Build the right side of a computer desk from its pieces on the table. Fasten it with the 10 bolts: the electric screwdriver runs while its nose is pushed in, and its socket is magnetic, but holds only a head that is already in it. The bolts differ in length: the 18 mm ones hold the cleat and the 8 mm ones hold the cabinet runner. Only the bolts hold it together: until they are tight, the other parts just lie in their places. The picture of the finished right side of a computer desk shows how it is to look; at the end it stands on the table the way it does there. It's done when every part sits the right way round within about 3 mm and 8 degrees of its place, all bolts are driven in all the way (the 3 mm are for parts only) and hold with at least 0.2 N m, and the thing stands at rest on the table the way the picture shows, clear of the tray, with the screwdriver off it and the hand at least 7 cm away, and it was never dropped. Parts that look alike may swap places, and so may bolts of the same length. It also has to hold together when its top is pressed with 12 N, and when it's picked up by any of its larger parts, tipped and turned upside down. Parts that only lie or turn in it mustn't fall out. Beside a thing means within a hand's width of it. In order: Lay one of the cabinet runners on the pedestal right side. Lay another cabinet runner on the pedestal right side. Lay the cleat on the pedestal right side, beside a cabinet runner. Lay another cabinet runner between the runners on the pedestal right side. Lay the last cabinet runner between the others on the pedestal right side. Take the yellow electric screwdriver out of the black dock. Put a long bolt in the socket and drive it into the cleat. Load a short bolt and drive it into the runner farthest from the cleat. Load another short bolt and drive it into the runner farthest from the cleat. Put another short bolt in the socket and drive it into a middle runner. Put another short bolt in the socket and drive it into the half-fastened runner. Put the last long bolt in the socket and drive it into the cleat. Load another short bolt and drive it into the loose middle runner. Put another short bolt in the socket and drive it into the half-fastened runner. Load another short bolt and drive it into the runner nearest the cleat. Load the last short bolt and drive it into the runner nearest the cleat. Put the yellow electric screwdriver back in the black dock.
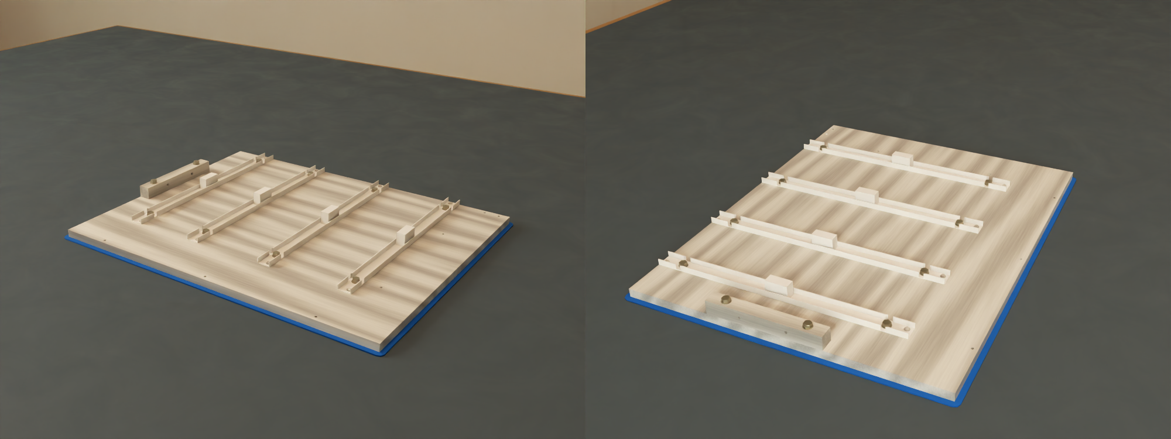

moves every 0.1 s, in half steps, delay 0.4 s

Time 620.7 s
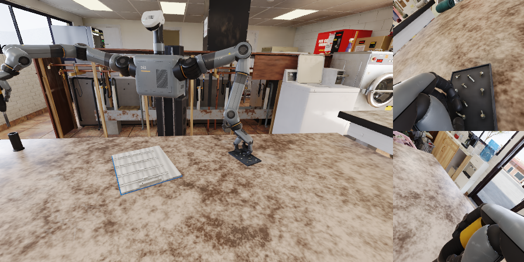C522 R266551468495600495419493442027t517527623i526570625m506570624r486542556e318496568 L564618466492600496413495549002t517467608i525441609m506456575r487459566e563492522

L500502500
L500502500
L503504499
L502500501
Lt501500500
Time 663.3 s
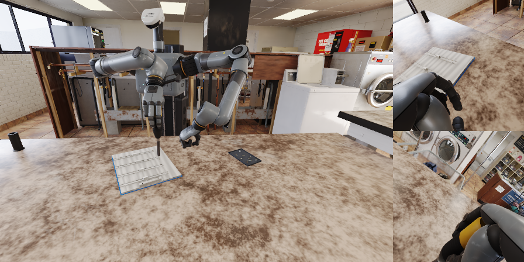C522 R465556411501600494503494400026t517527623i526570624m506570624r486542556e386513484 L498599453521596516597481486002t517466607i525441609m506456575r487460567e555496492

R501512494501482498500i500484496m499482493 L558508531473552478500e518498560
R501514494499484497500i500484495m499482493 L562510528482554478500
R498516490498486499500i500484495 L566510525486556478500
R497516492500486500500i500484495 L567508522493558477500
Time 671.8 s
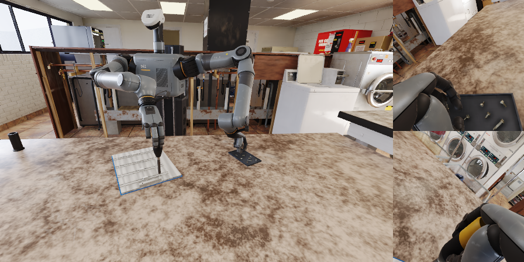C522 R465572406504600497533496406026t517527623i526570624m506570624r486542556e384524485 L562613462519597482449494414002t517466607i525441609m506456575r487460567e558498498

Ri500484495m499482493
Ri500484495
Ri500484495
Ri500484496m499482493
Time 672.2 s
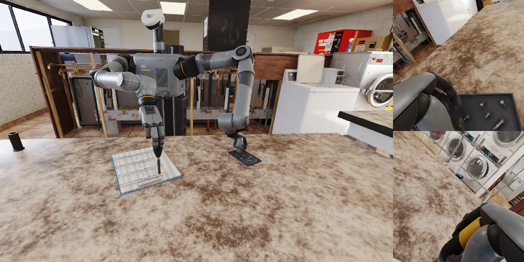C522 R465572406504600497533496406026t517527623i526570625m506570624r486542556e384524485 L562613462519597482449494414002t517466607i525441609m506456575r487460567e558498498

Ri500484496m499482493
Ri500484496m499482493
Ri500484495m499482492
Ri500484495m499482492
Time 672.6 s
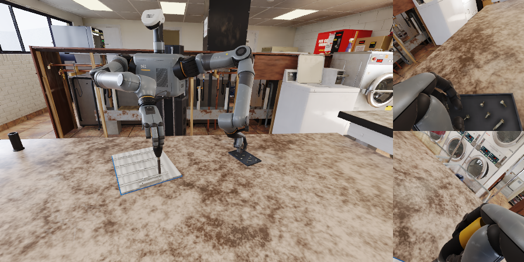C522 R465572406504600497533496406026t517527623i526570624m506570624r486542556e384524485 L562613462519597482449494414002t517466607i525441609m506456575r487460567e558498498

Ri500484495
Ri500484496m499482493
Ri500484496m499482493
Ri500484496m499482493
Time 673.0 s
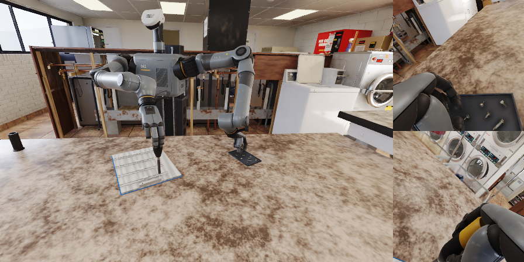C522 R465572406504600497533496406027t517527623i526570625m506570624r486542556e384524485 L562613462519597482449494414002t517466607i525441609m506456575r487460567e558498498

Rt503534486i500484495m499482493
Ri500484495
Ri500484495
Rt505534486i500484495m499482492
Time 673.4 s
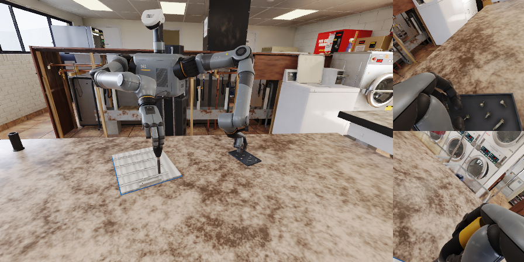C522 R465572406504600497533496406026t517527623i526570625m506570624r486542556e384524485 L562613462519597482449494414002t517466607i525441609m506456575r487460567e558498498

Ri500484495m499482492
Ri500484495m499482492
Ri500484496m499482493
Ri500484496m499482493
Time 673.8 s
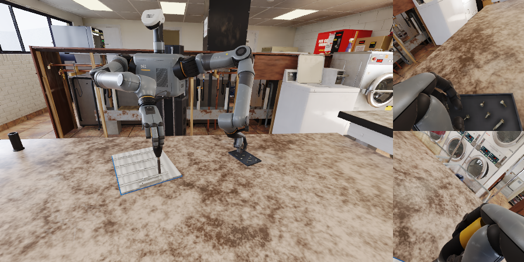C522 R465572406504600497533496406026t516527623i526570624m506570624r486542556e384524485 L562613462519597482449494414002t517466607i525441609m506456575r487460567e558498498

Ri500484496m499482493
Ri500484495m499482492
Ri500484495m499482492
Ri500484495m499482492
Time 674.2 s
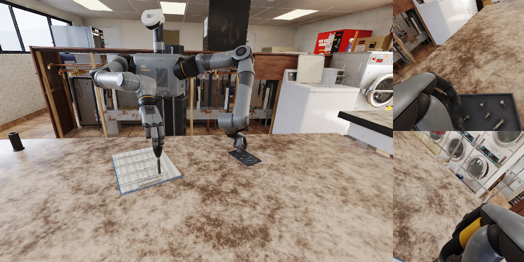C522 R465572406504600497533496406026t517527623i526570624m506570624r486542556e384524485 L562613462519597482449494414002t517466607i525441609m506456575r487460567e558498498

Ri500484496m499482493
Ri500484496m499482493
Ri500484496m499482493
Ri500484495m499482492
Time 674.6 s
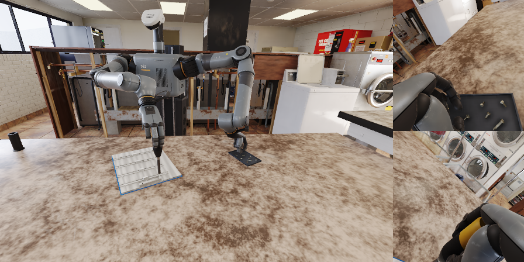C522 R465572406504600497533496406026t517527623i526570624m506570624r486542556e384524485 L562613462519597482449494414002t517466607i525441609m506456575r487460567e558498498

Ri500484495m499482492
Ri500484495m499482492
Ri500484495
Ri500484496m499482493
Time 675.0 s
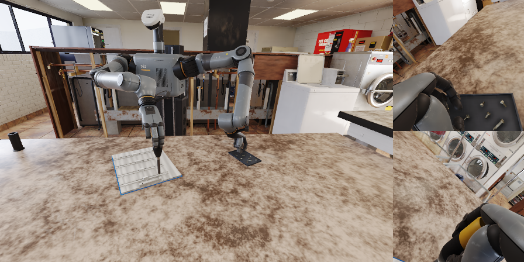C522 R465572406504600497533496406026t517527623i526570625m506570624r486542556e384524485 L562613462519597482449494414002t517466607i525441609m506456575r487460567e558498498

Ri500484496m499482493
Ri500484496m499482493
Ri500484495m499482492
Ri500484495m499482492
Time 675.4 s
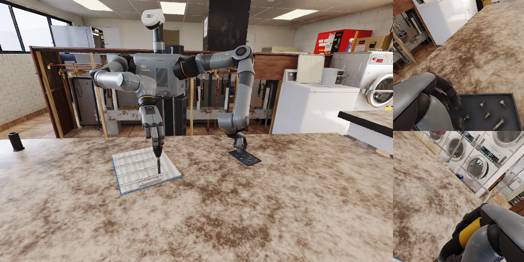C522 R465572406504600497533496406026t517527623i526570624m506570624r486542556e384524485 L562613462519597482449494414002t517466607i525441609m506456575r487460567e558498498

Ri500484495m499482492
Ri500484495
Ri500484496m499482493
Rt505534486i500484496m499482493
Ri500484496m499482493
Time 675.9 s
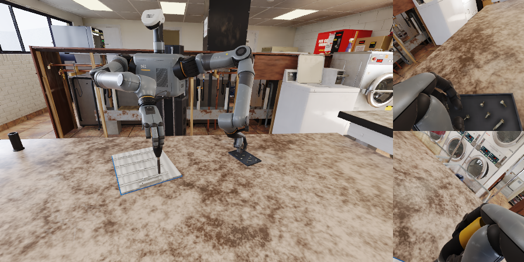C522 R465572406504600497533496406026t517527623i526570624m506570624r486542556e384524485 L562613462519597482449494414002t517466607i525441609m506456575r487460567e558498498

Ri500484495m499482492
Ri500484495m499482492
Ri500484495m499482492
Ri500484496m499482493
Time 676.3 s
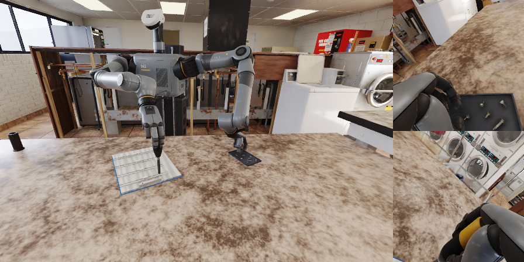C522 R465572406504600497533496406026t517527623i526570625m506570624r486542556e384524485 L562613462519597482449494414002t517466607i525441609m506456575r487460567e558498498

Ri500484496m499482493
Ri500484496m499482493
Ri500484495m499482492
Ri500484495m499482492
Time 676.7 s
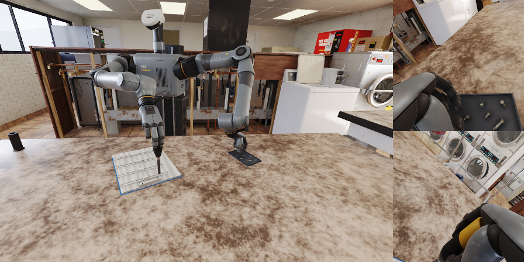C522 R465572406504600497533496406026t517527623i526570624m506570624r486542556e384524485 L562613462519597482449494414002t517466607i525441609m506456575r487460567e558498498

Ri500484495m499482492
Ri500484496m499482493
Ri500484496m499482493
Ri500484496m499482493
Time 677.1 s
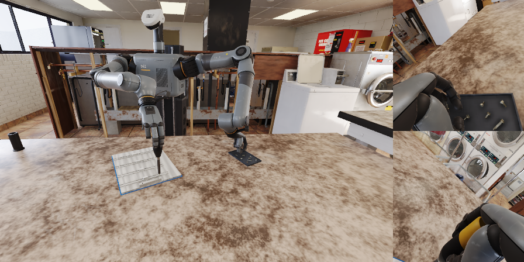C522 R465572406504600497533496406026t517527623i526570624m506570624r486542556e384524485 L562613462519597482449494414002t517466607i525441609m506456575r487460567e558498498

Ri500484495m499482492
Ri500484495m499482492
Ri500484495m499482492
Ri500484496m499482493
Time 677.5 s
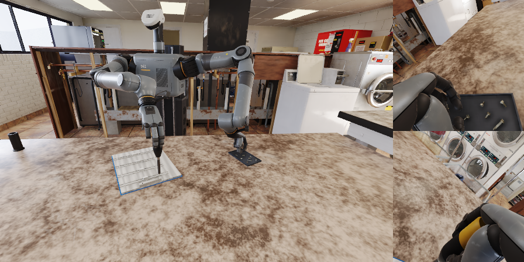C522 R465572406504600497533496406026t517527623i526570625m506570624r486542556e384524485 L562613462519597482449494414002t517466607i525441609m506456575r487460567e558498498

Ri500484496m499482493
Ri500484496m499482493
Ri500484495m499482493
Ri500484495m499482492
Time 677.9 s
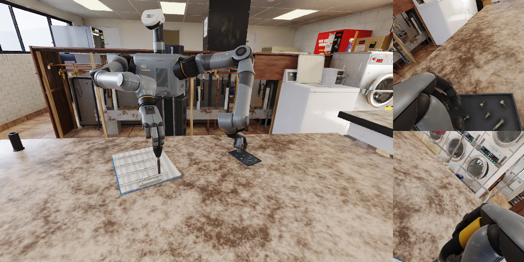C522 R465572406504600497533496406026t517527623i526570624m506570624r486542556e384524485 L562613462519597482449494414002t517466607i525441609m506456575r487460567e558498498

Ri500484495m499482492
Ri500484495
Ri500484496m499482493
Ri500484496m499482493
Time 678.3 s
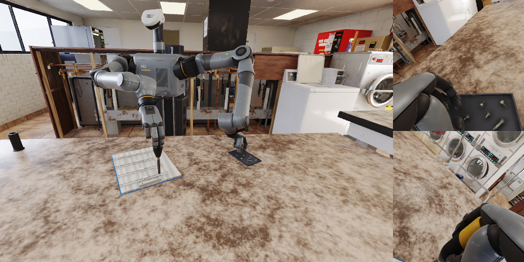C522 R465572406504600497533496406026t517527623i526570625m506570624r486542556e384524485 L562613462519597482449494414002t517466607i525441609m506456575r487460567e558498498

Ri500484496m499482493
Ri500484495m499482493
Ri500484495m499482492
Ri500484495m499482492
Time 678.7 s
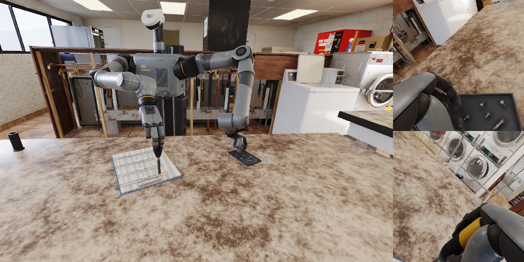C522 R465572406504600497533496406026t517527623i526570624m506570624r486542556e384524485 L562613462519597482449494414002t517466607i525441609m506456575r487460567e558498498

Ri500484495
Ri500484496m499482493
Ri500484496m499482493
Ri500484496m499482493
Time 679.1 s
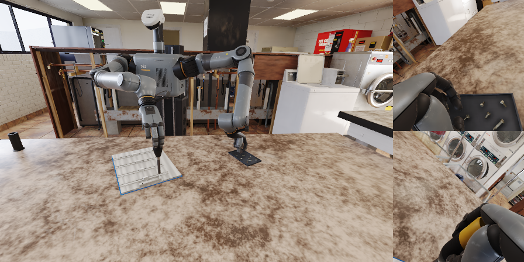C522 R465572406504600497533496406026t517527623i526570624m506570624r486542556e384524485 L562613462519597482449494414002t517466607i525441609m506456575r487460567e558498498

Ri500484495m499482493
Ri500484495m499482492
Ri500484495m499482492
Ri500484496m499482493
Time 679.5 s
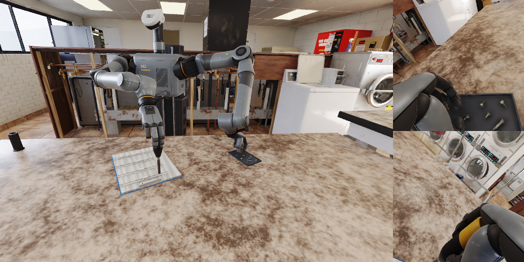C522 R465572406504600497533496406026t517527623i526570624m506570624r486542556e384524485 L562613462519597482449494414002t517466607i525441609m506456575r487460567e558498498

Ri500484496m499482493
Ri500484496m499482493
Ri500484495m499482492
Ri500484495m499482492
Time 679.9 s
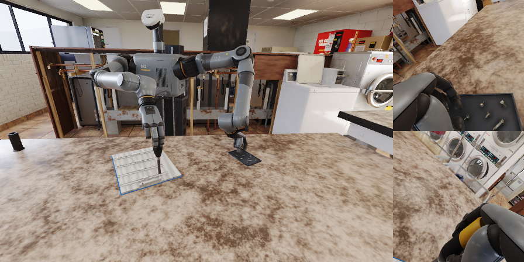C522 R465572406504600497533496406026t517527623i526570624m506570624r486542556e384524485 L562613462519597482449494414002t517466607i525441609m506456575r487460567e558498498

Ri500484495
Ri500484496m499482493
Ri500484496m499482493
Ri500484496m499482493
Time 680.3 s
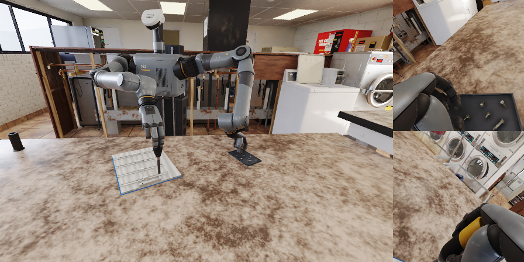C522 R465572406504600497533496406026t517527623i526570624m506570624r486542556e384524485 L562613462519597482449494414002t517466607i525441609m506456575r487460567e558498498

Ri500484495m499482493
Ri500484495m499482493
Ri500484495m499482492
Ri500484495m499482492
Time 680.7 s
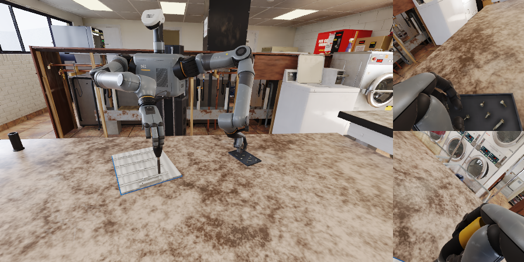C522 R465572406504600497533496406026t517527623i526570625m506570624r486542556e384524485 L562613462519597482449494414002t517466607i525441609m506456575r487460567e558498498

Ri500484496m499482493
Ri500484496m499482493
Ri500484496m499482493
Ri500484495m499482492
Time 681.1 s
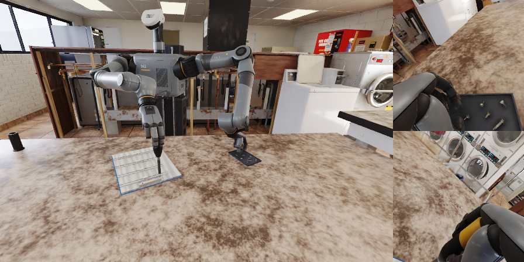C522 R465572406504600497533496406026t517527623i526570624m506570624r486542556e384524485 L562613462519597482449494414002t517466607i525441609m506456575r487460567e558498498

Ri500484495m499482492
Ri500484495
Ri500484496m499482493
R497498501i500484496m499483493
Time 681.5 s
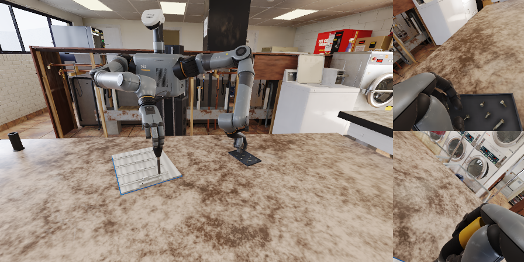C522 R465572406504600497533496406026t517527623i526570625m506570624r486542556e384524485 L562613462519597482449494414002t517466607i525441609m506456575r487460567e558498498

R493500501i500484496m499482493
R489502499i500484495m499482493
R491504500i500484495m499482493
R495504502i500484495m499482493
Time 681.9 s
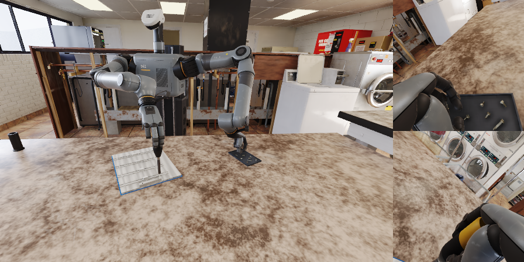C522 R465572406504600497533496406026t517527623i526570624m506570624r486542556e384524485 L562613462519597482449494414002t517466607i525441609m506456575r487460567e558498498

R499504502i500484496m499482493
R501502503i500484496m499482493
R501502503i500484496m499482493
R499504502i500484495m499482492
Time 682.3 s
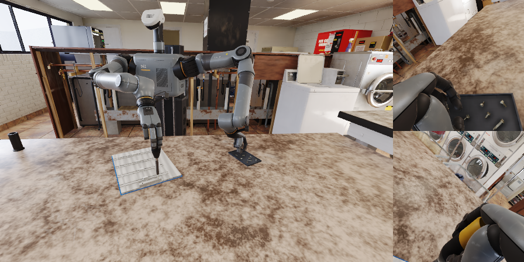C522 R463574406504600496533495406026t517527623i526570624m506570624r486542556e383525485 L562613462519597482449494414002t517466607i525441609m506456575r487460567e558498498

R497504501i500484495m499482492
R499504502i500484495m499482492
R499502502t504534486i500484496m499482493
R500502500i500484496m499482493
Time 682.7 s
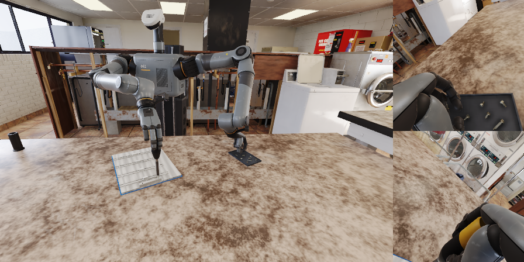C522 R463575406504600496533495406027t517527623i526570625m506570624r486542556e383525485 L562613462519597482449494414002t517466607i525441609m506456575r487460567e558498498

R500502500i500484496m499482493
R501504503i500484495
R501504503i500484495m499482492
R499506502i500484495m499482492
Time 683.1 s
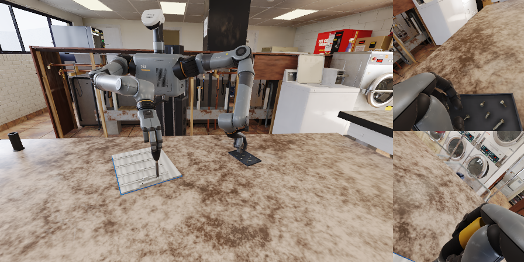C522 R463576406504600497533496406026t517527623i526570624m506570624r486542556e383526485 L562613462519597482449494414002t517466607i525441609m506456575r487460567e558498498

R500498500i500484496m499482493
R498496499i500484496m499483493
Ri500484496m499483493
Ri500484495m499482493
